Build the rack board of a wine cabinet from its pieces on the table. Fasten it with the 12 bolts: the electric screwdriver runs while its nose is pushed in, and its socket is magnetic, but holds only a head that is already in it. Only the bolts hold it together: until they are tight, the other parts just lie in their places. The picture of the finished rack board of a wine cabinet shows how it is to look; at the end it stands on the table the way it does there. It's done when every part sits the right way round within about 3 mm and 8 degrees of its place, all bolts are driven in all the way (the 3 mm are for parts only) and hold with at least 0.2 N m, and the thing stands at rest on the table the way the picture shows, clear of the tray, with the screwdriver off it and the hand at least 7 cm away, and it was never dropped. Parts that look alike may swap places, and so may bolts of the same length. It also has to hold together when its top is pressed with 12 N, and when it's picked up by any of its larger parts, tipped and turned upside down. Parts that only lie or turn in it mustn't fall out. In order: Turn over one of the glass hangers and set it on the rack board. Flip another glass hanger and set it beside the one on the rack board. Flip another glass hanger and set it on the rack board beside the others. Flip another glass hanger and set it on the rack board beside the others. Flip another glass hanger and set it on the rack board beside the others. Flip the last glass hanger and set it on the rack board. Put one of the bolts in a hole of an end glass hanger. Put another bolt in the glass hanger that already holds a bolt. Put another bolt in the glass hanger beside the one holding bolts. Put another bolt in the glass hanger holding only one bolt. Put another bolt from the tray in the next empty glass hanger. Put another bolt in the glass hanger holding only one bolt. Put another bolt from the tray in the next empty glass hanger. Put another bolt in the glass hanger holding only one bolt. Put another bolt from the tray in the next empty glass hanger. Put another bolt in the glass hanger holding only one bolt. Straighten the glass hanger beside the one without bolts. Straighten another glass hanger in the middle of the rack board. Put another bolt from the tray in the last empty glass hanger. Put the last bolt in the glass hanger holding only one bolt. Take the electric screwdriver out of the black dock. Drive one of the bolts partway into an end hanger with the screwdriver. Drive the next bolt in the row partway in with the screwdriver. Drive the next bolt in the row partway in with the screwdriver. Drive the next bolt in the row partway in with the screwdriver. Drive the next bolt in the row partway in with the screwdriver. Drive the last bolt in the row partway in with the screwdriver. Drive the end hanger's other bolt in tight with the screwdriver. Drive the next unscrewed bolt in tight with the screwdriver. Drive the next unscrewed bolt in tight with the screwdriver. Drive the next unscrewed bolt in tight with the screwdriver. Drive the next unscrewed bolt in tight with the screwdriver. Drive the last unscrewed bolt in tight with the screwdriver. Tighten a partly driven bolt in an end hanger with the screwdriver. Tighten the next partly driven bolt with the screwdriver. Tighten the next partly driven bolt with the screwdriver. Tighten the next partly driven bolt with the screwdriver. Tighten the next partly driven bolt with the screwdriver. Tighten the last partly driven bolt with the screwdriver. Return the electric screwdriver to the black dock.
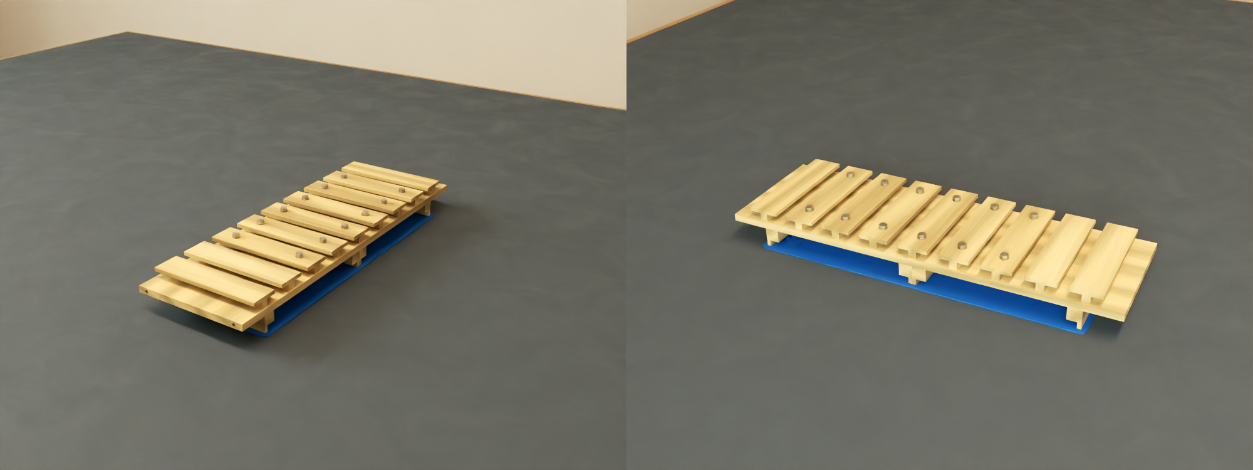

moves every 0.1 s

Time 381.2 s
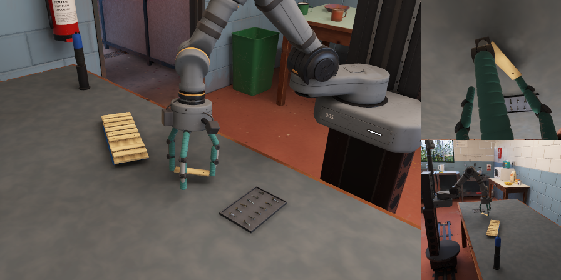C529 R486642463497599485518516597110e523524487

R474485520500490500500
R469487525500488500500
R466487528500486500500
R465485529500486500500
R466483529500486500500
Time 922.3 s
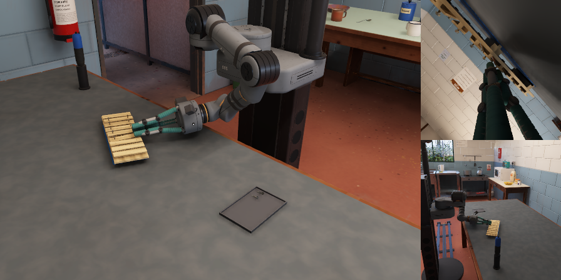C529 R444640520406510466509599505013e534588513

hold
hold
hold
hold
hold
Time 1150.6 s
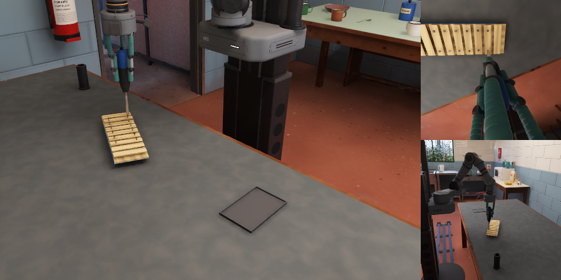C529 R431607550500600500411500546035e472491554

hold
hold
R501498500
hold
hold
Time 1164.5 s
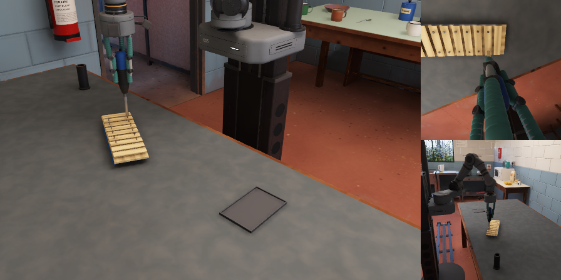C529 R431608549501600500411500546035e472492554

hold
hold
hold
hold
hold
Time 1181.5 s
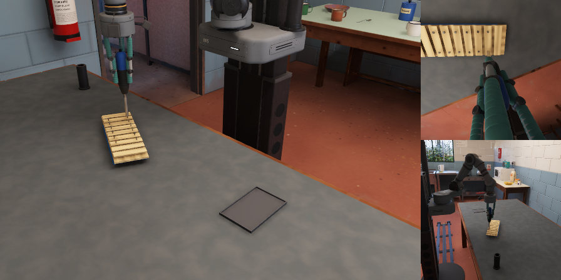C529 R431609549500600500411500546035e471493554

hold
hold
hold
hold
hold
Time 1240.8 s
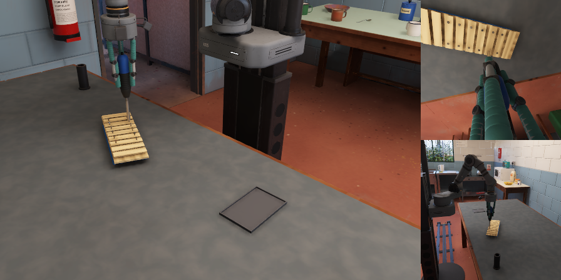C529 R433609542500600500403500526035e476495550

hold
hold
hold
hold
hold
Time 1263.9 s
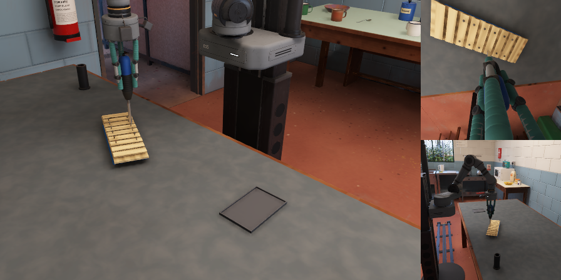C529 R436607534500600500401500513035e479495547

R500502500e502505501
R501503500
R501501500
hold
hold
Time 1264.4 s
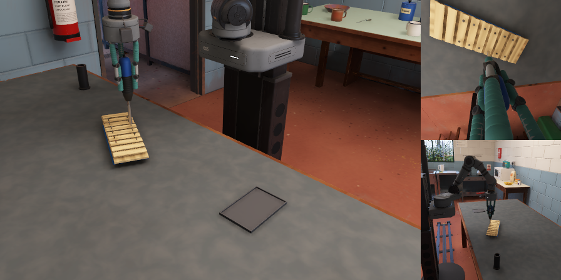C529 R436608534500600500401500513035e479496547

hold
hold
hold
hold
hold
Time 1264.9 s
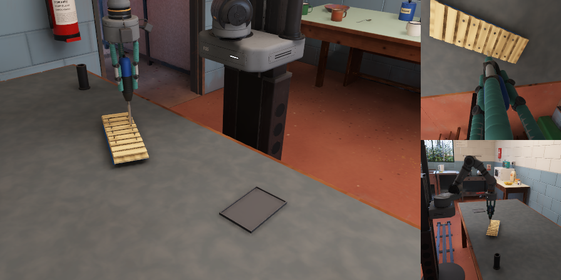C529 R436608534500600500401500513035e479496547

R500500500
hold
hold
hold
hold
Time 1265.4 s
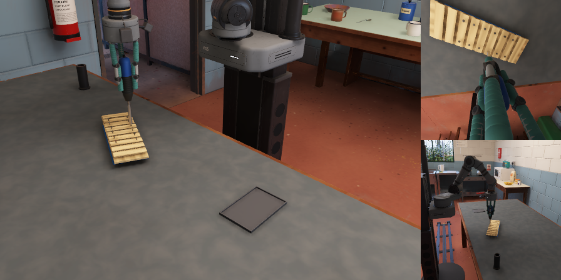C529 R436608534500600500401500513035e479497547

hold
hold
hold
hold
hold
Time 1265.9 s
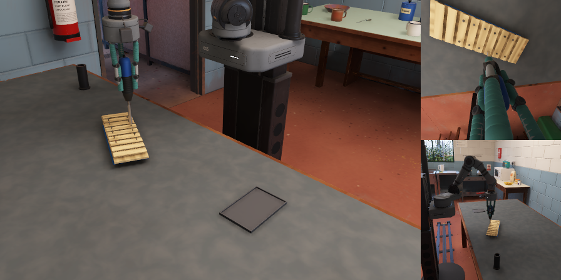C529 R436608534500600500401500513035e479496547

hold
hold
hold
hold
hold
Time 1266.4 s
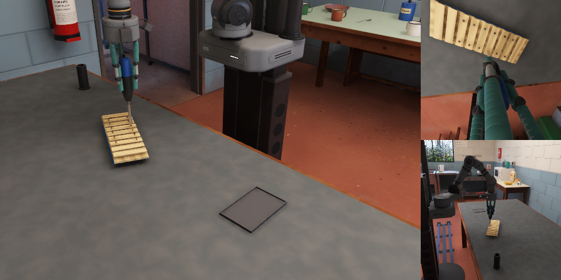C529 R436608534500600500401500513035e479496547

hold
hold
hold
hold
hold
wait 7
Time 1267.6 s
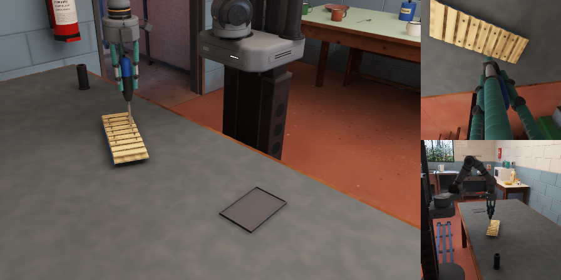C529 R436608534500600500401500513035e479496547

hold
hold
hold
hold
hold
hold
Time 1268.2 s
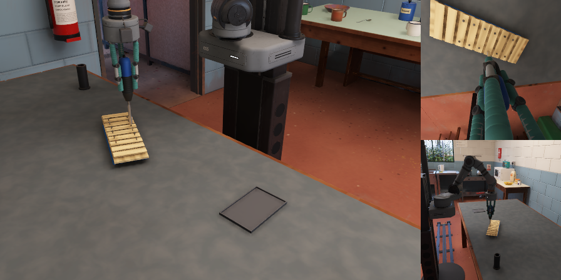C529 R436608534500600500401500513035e479496547

hold
hold
hold
hold
hold
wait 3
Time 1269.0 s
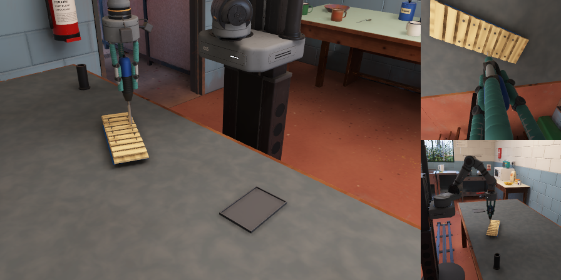C529 R436608534500600500401500513035e479496547

hold
hold
R499500500
R499500499
hold
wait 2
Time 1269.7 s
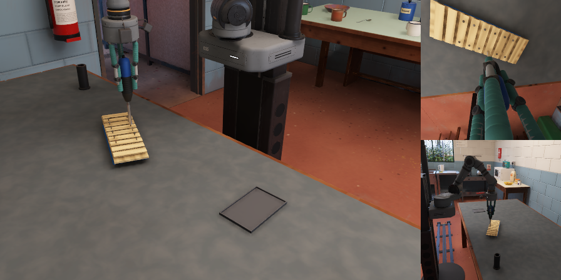C529 R436609534501600500401501513035e479497547

hold
hold
hold
hold
hold
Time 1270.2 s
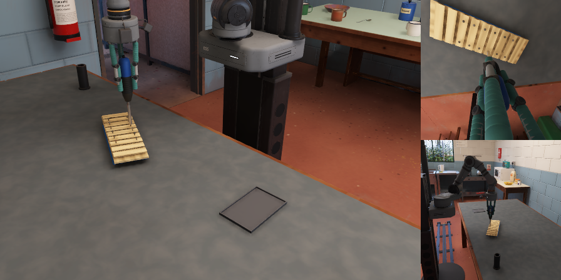C529 R436609534500600500401500513035e479497547

hold
hold
hold
hold
hold
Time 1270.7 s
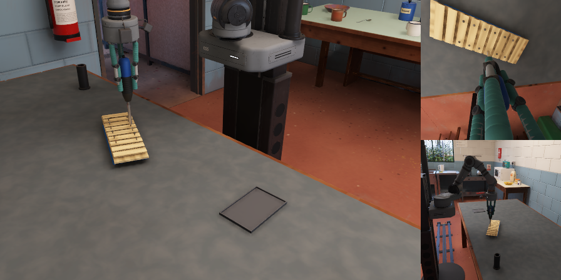C529 R436609534501600500401501513035e479497547

hold
hold
hold
hold
hold
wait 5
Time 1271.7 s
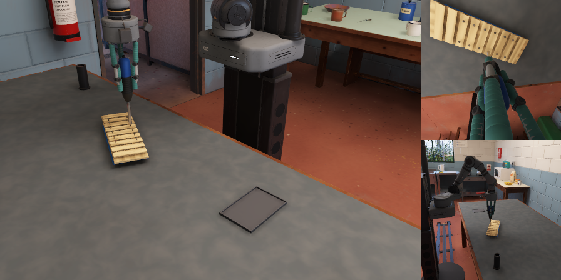C529 R436609534501600500401501513035e479497547

hold
hold
hold
hold
hold
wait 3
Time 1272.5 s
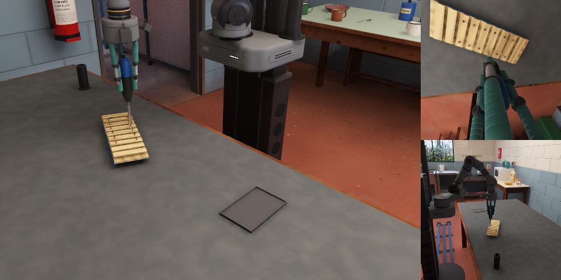C529 R436609534501600500401501513035e479497547

hold
hold
hold
hold
hold
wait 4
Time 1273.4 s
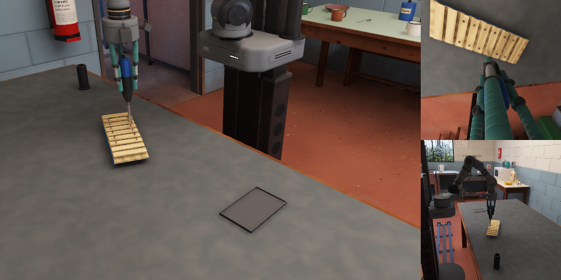C529 R436609534501600500401501513035e479497547

hold
hold
hold
hold
hold
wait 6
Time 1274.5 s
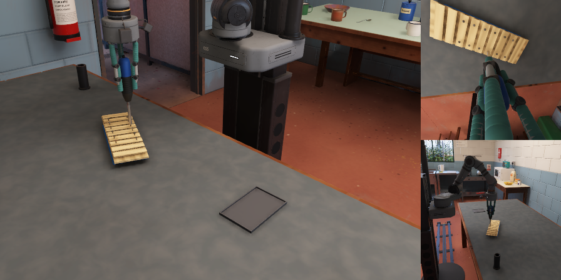C529 R436609534501600500401501513035e479497547

hold
hold
hold
hold
hold
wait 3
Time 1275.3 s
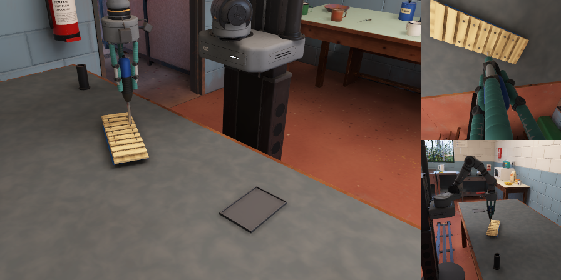C529 R436609534501600500401501513035e479497547

hold
hold
R500500500
hold
hold
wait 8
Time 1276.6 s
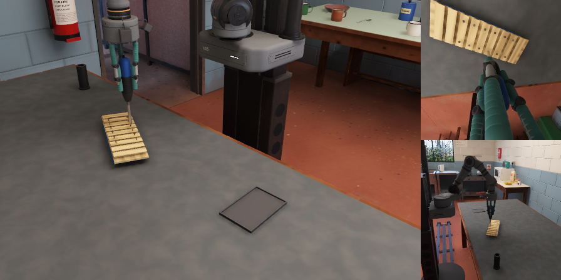C529 R436609534500600500401500513035e479497547

hold
hold
hold
hold
hold
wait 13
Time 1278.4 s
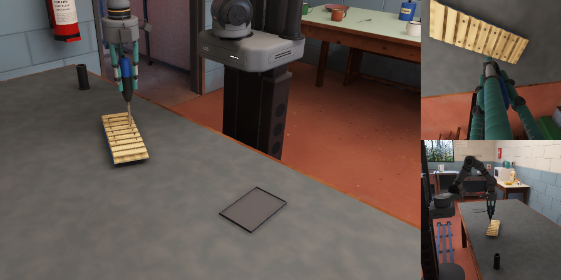C529 R436609534500600500401500513035e479497547

hold
hold
hold
hold
hold
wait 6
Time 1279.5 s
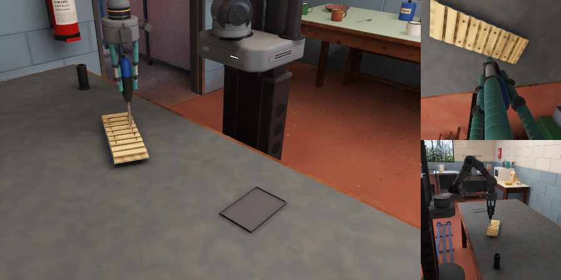C529 R436609534500600500401500513035e479497547

hold
hold
hold
hold
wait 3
R500501500
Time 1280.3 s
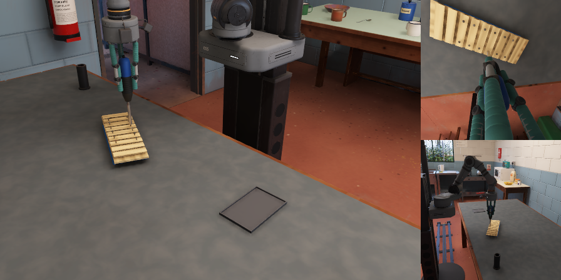C529 R436609534500600500401500513035e479497547

R500503500e502506500
R500506500
R500506500
hold
hold
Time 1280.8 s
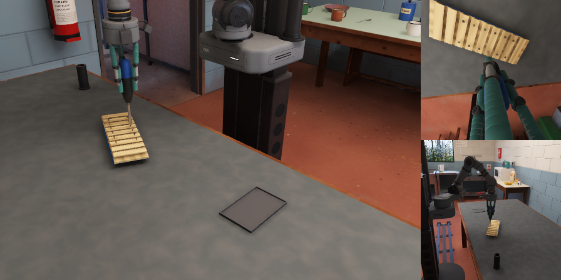C529 R436610534500600500401500513035e479498547

hold
hold
hold
hold
hold
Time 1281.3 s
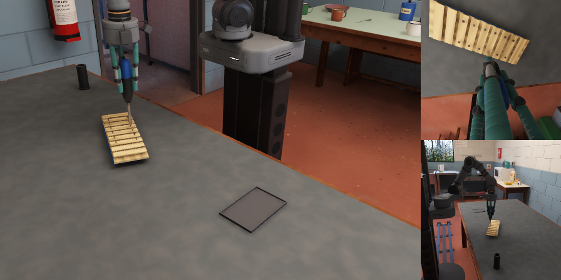C529 R436610534500600500401500513035e479498547

hold
hold
hold
hold
hold
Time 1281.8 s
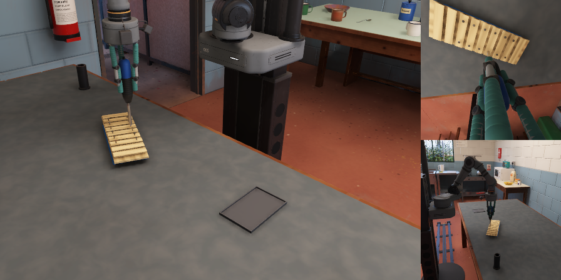C529 R436610534500600500401500513035e479498547

hold
hold
hold
hold
hold
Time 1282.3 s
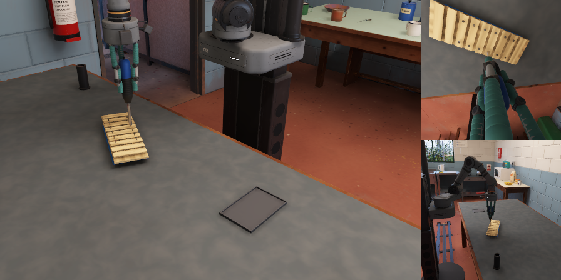C529 R436610534500600500401500513035e479498547

hold
hold
hold
hold
hold
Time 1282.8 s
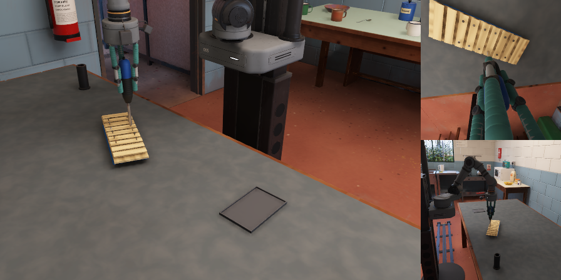C529 R436610534500600500401500513035e479498547

hold
hold
hold
hold
hold
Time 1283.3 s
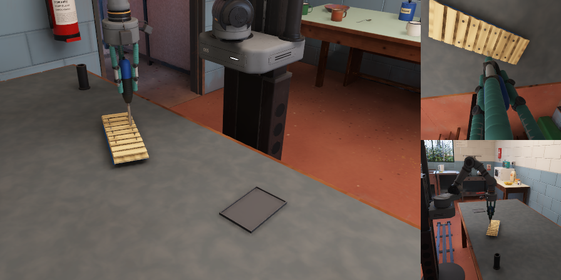C529 R436610534500600500401500513035e479498547

hold
hold
hold
hold
hold
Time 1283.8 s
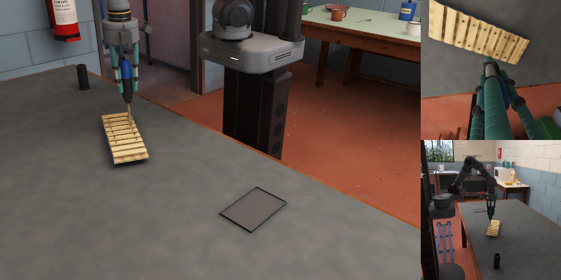C529 R436610534500600500401500513035e479498547

hold
hold
hold
hold
hold
hold
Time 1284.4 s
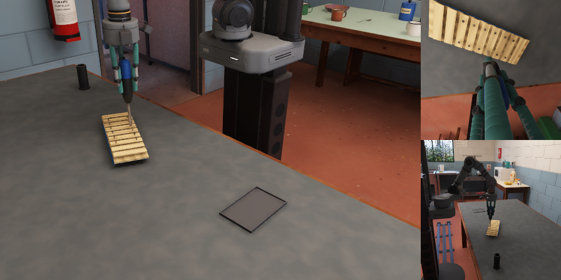C529 R436610534500600500401500513035e479498547

hold
hold
hold
hold
hold
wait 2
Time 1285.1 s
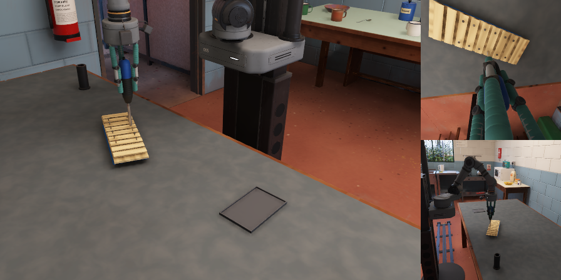C529 R436610534500600500401500513035e479498547

hold
hold
hold
hold
hold
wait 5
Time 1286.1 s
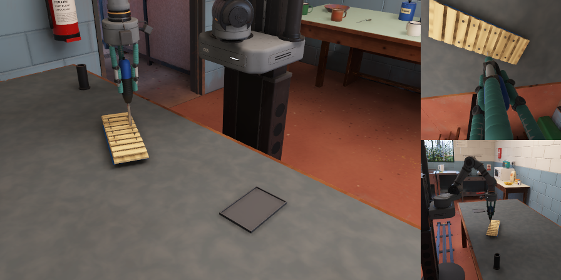C529 R436610534500600500401500513035e479498547

hold
hold
hold
hold
hold
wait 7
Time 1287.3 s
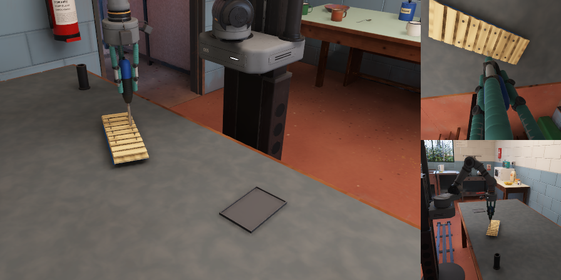C529 R436610534500600500401500513035e479498547

hold
R500502500500499500500
R500502500500496500500
R500501500500493500500
R500491501500495500500
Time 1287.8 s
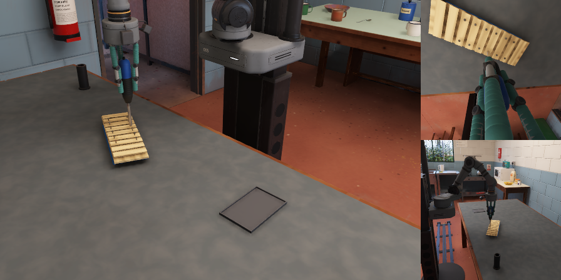C529 R436610534500600500400500506035e479498547

R501482501
R501483500
R500490499
R500498495
R500501490500502500500
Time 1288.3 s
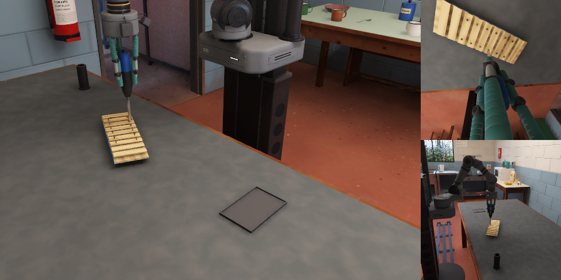C529 R436605533501600500400501506035e482496548

R502502485500503501500
R503502483499503501500
R502502485499503500500
R501502489500503500500
R501501494
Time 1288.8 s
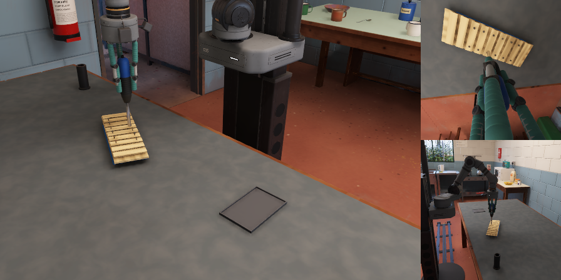C529 R437606526500600500401500512035e482498544

R501500497
hold
hold
R500499501
hold
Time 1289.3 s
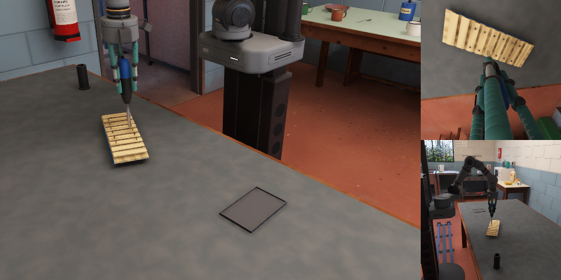C529 R437606525500600500401500512035e482498543

hold
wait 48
R502500502500498500500
R505501504500495500500
R504501504
hold
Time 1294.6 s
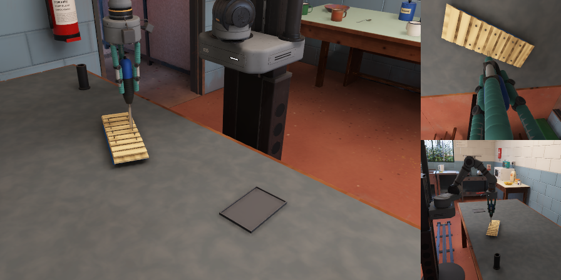C529 R439607527500600500400500507035e483497544

hold
R500499500
hold
hold
hold
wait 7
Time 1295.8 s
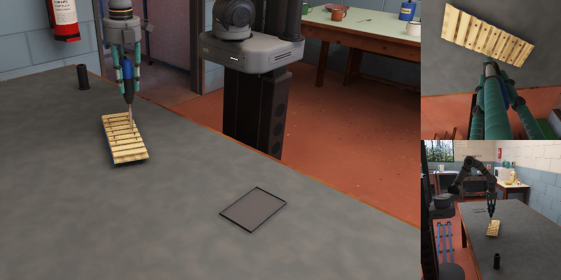C529 R439607527500600500400500508035e482498544

R500499500500499500500
hold
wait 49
R501498500
hold
hold
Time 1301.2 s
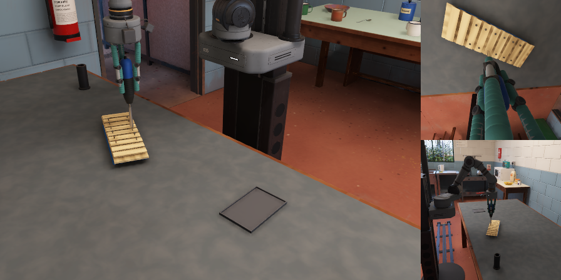C529 R439607527500600500400500507035e483497544

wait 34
R500500500
R500502500
R501504500e501506500
R501503500
R500500500
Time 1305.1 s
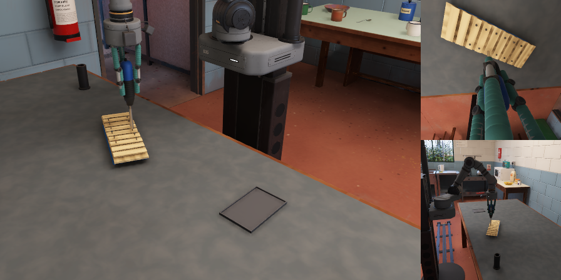C529 R439608527500600500400500507035e483499544

hold
hold
hold
hold
hold
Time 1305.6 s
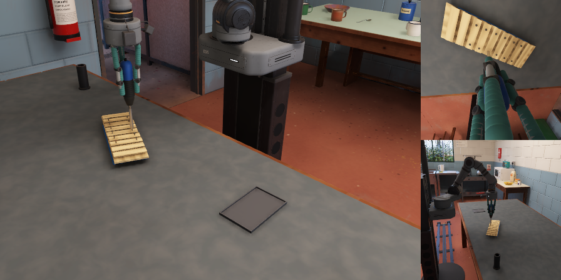C529 R439608527500600500400500507035e483499544

hold
hold
hold
hold
hold
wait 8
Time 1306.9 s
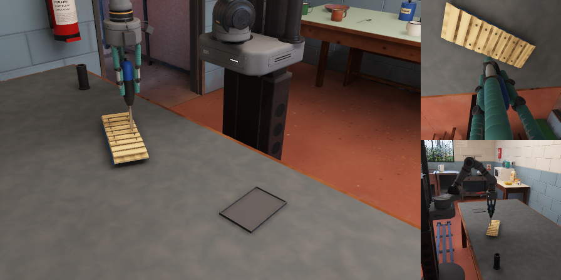C529 R439608527500600500400500507035e483499544

hold
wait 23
R501499501
R501498502
hold
hold
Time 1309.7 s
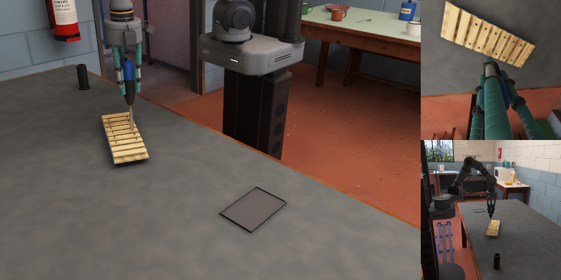C529 R439608527500600500400500507035e483499544

hold
hold
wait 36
R501499500
hold
hold
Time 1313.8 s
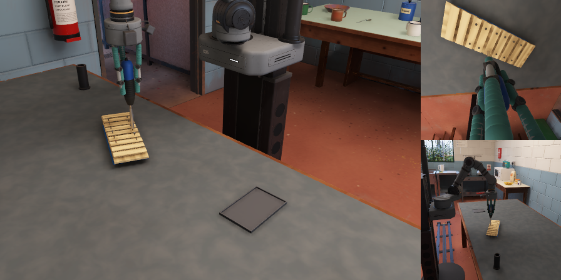C529 R439608527500600500400500507035e483499544

R500499500
hold
hold
hold
hold
